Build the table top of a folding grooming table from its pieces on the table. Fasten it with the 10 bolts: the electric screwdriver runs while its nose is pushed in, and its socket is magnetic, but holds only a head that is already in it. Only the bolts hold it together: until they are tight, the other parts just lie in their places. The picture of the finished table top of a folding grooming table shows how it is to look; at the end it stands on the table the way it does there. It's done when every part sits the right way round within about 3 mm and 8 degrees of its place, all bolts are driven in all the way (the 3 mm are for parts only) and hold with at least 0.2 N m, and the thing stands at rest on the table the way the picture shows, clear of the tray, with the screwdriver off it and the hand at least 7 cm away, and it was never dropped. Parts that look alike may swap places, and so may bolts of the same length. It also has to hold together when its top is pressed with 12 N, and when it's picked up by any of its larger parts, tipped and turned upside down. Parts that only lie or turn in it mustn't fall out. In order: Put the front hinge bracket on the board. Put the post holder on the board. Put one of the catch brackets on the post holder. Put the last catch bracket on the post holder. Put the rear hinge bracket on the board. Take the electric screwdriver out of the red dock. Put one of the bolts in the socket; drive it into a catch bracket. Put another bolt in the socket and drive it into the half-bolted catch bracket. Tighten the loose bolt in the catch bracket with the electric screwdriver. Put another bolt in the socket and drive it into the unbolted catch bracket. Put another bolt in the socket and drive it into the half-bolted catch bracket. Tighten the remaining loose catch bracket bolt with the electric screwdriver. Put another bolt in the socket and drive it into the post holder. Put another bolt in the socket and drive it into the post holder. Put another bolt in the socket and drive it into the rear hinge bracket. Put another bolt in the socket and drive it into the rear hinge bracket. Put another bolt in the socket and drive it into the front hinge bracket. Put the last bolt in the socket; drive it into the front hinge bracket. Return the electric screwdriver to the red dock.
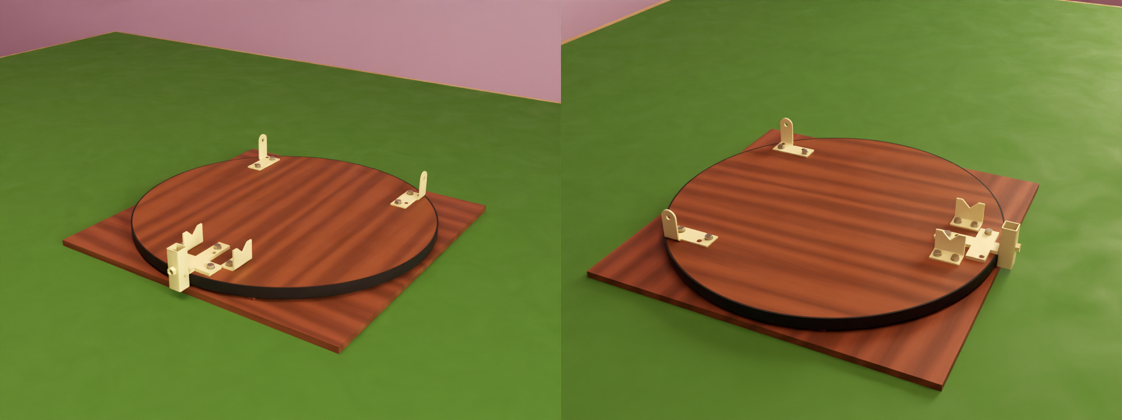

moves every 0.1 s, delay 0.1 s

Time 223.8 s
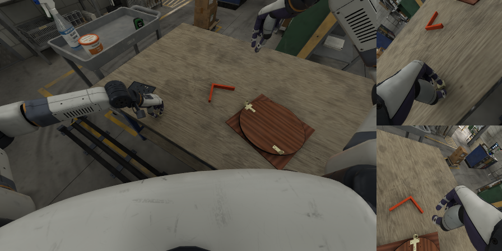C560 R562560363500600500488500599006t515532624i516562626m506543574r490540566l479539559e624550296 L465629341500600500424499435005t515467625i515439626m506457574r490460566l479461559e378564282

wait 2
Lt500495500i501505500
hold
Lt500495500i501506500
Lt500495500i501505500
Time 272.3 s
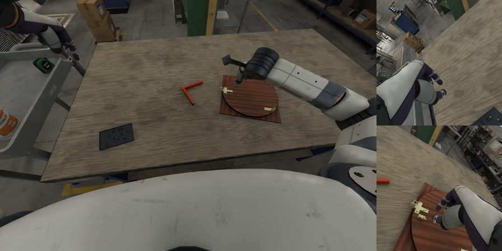C560 R561602367498599511530490595003t515534624i516560625m506544574r490540566l479540559e624570292 L412560346500600500513500401004t515467624i516439625m506457574r490460566l479461559e365536259

R500444496495484499500i500501500
R500448496495485499500e501478506
R499450496496486499500
R499455497497487499500
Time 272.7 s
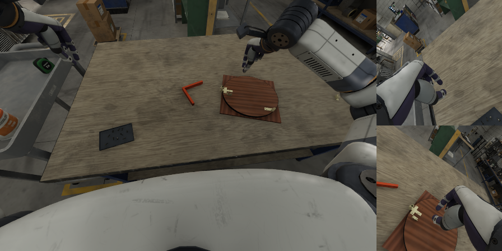C560 R561579366498600505509495600005t515533624i516560625m506544574r490540566l479540559e625561294 L412559346500600500513500401004t515467624i516439625m506457574r490460566l479461559e365536259

R500460497497488499500
R501469497497491499500
R501476498498493499500
R500486499
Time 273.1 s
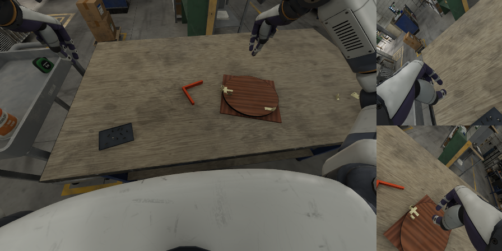C560 R561562364499600501492499600005t515533624i516561625m506544574r490540566l479540559e623555297 L412559346500600500513500401004t515467624i516439625m506457574r490460566l479461559e365535259

R500494499
hold
hold
hold
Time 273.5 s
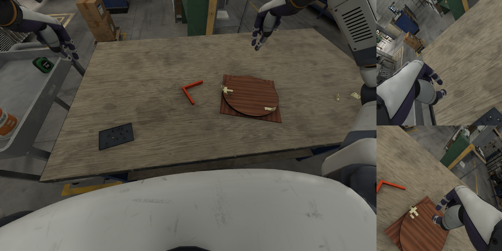C560 R561558364500600500489500599005t515533624i516561625m506544574r490540566l479540559e622553298 L412559346500600500513500401004t515467624i516439625m506457574r490460566l479461559e365535259

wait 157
B500496500
B500490500
B500483500
B500476500
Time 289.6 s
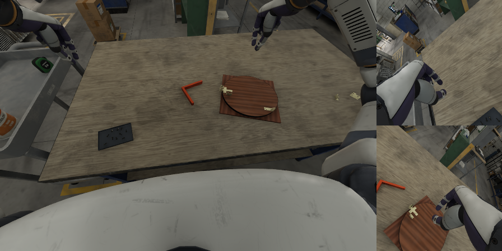C560 R561558364500600500489500599005t515533624i516561625m506544574r490540566l479540559e623553298 L412559346500600500513500401004t515467624i516439625m506457574r490460566l479461559e366535259

B500470499
B500463499
B500458499
B500453500
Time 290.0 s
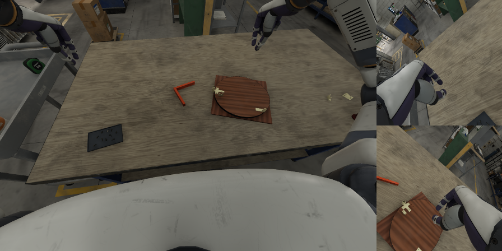C560 R561558364500600500489500599005t515533624i516561625m506544574r490540566l479540559e623553298 L412559346500600500513500401004t515467624i516439625m506457574r490460566l479461559e366535259

B500448500
B500443499
B500439499
B500436499
